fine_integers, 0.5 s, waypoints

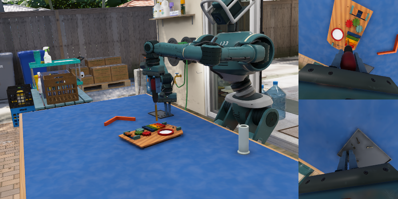R 331 -209 15, 0 0 -100, 85 -52 0, 7. L 507 22 222, 0 -1 -100, 34 -94 1, 34. Base. Camera 1083 1354 520, -37 -90 -23, -92 39 -7
33127,-20857,1505,-27373,-15355,-50,679,50743,2241,22212,30867,5435,-75,3399,0,0,0

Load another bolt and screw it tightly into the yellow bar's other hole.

33675,-21385,1506,-27407,-15219,41,0,50715,2232,22284,30866,5434,-66,33,10,58,-1
